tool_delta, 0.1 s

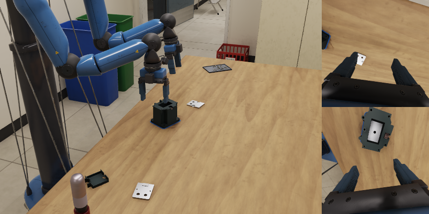R -34 593 1223, 3 100 -6, 93 -5 -36, 88. L 62 588 1544, 16 99 -5, 33 0 94, 86. Base. Camera 737, -1 46 89, 100 2 0

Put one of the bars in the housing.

R451485497496497467500 L464476518500507498500 B500500500
